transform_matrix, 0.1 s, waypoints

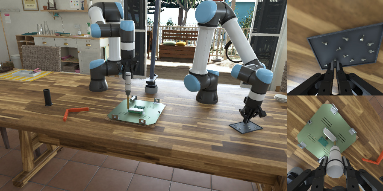R 407 -47 1000, 1 -1 -100, 68 -73 1, 35. L 358 631 790, -18 -9 -98, 44 -90 0, 4. Camera 1522 347 1338, -90 -24 -37, -26 96 1
right matrix: 0.731 0.682 0.006 0.407 0.682 -0.731 -0.007 -0.047 -0.001 0.009 -1.000 1.000; gripper: 0.035
left matrix: 0.879 0.442 -0.179 0.358 0.434 -0.897 -0.085 0.631 -0.198 -0.003 -0.980 0.790; gripper: 0.004

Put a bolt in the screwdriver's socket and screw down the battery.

right matrix: 0.738 0.674 0.011 0.408 0.674 -0.738 -0.004 -0.045 0.006 0.011 -1.000 1.000; gripper: 0.023
left matrix: 0.879 0.442 -0.179 0.358 0.434 -0.897 -0.085 0.632 -0.198 -0.003 -0.980 0.788; gripper: 0.006
